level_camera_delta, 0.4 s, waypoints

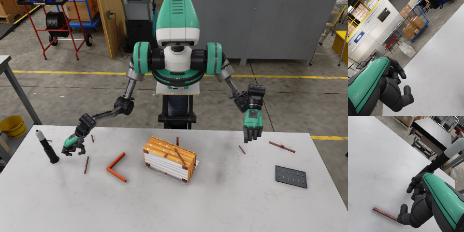R -514 966 729, 2 99 -14, -99 0 -11, 17, tips 17 24 107, 17 69 108, 6 43 75, -10 40 66, -21 39 59. L 299 761 644, -2 93 -37, 30 35 89, 8, tips 17 -30 106, 18 -63 108, 6 -43 74, -10 -40 66, -21 -39 60. Base. Camera 1053, -1 69 73, 100 1 0

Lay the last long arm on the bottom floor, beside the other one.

R498585500500501501501t500500500i500500500m500500499r500500500l500500500 L500500500500500500501t500500500i500501500m500500499r500500500l501499500 B500500500
